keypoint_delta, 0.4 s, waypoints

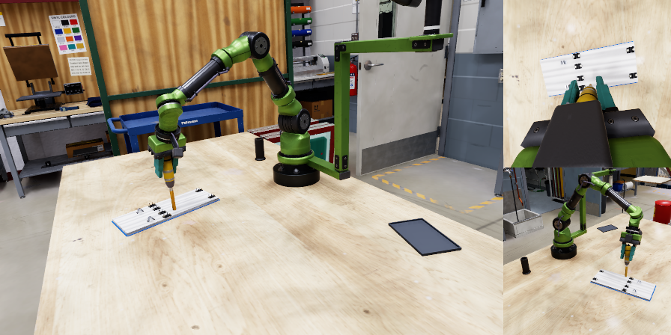R -284 329 967, -27 90 33, 77 0 64, 34. Camera 473, -3 33 94, 100 8 0

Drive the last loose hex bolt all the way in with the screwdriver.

R500494500526500522474500479
